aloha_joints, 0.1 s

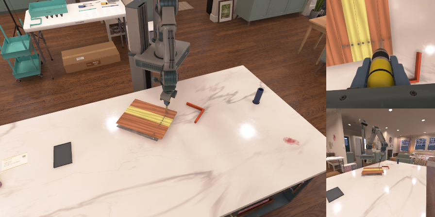R joints 63 41 0 99 -2 60 -62, 260 -416 202, -18 28 -94, 3 96 28, 32. Torso joints 600. Base. Camera 631 -1258 1047, -30 64 -70, 91 42 -1
[1.103, 0.709, -0.008, 1.721, -0.034, 1.042, -1.082, 0.29, 0.600, 0.000, 0.000, 0.000]

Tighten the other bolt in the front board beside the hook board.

[1.115, 0.595, -0.002, 1.869, -0.035, 0.873, -1.104, 0.20, 0.600, 0.000, 0.000, 0.000]
